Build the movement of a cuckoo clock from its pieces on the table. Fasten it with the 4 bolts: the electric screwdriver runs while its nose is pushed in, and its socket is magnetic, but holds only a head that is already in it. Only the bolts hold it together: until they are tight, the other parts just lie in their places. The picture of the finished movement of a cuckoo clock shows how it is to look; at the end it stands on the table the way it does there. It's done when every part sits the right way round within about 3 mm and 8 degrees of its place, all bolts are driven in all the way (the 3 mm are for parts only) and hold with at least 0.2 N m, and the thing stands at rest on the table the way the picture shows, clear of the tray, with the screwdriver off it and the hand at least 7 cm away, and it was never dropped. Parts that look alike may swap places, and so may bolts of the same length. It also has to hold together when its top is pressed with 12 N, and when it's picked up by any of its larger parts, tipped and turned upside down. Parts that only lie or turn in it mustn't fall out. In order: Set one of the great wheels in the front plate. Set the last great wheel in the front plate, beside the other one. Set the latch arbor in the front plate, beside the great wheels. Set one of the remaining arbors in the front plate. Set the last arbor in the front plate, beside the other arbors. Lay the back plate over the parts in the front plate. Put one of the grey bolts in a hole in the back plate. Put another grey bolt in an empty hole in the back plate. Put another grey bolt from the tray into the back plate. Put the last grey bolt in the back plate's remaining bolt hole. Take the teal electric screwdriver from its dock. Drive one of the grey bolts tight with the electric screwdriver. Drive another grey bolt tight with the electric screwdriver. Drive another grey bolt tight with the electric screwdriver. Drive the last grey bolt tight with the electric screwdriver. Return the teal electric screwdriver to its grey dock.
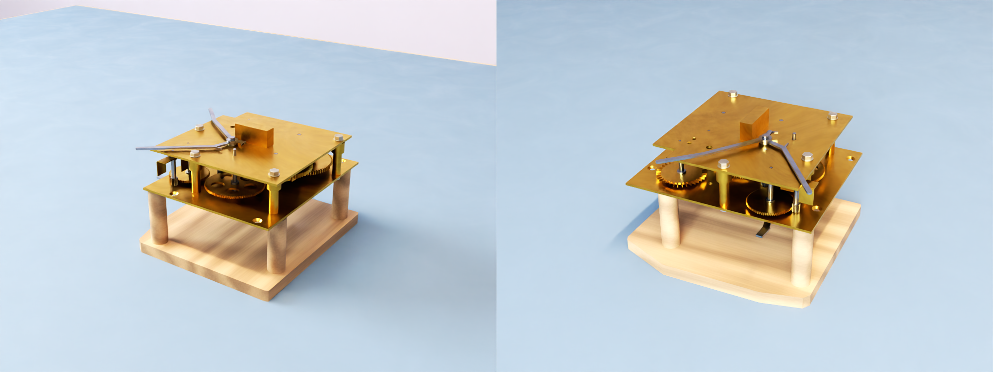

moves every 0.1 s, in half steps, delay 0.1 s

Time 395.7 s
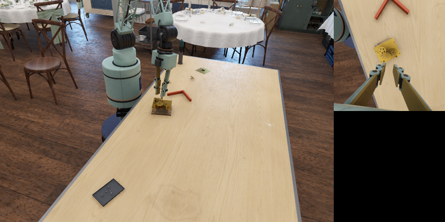C536 R495673533491599490576500435030e467488593

B507515500
B508520500
B511523500
B513527500
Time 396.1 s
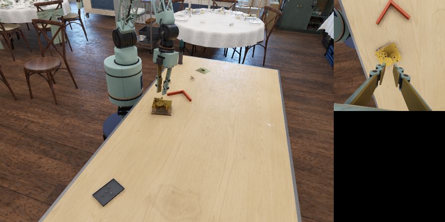C536 R498673541491599490576500435030e469488601

B514532500
B516536500
B518540500
B520543500
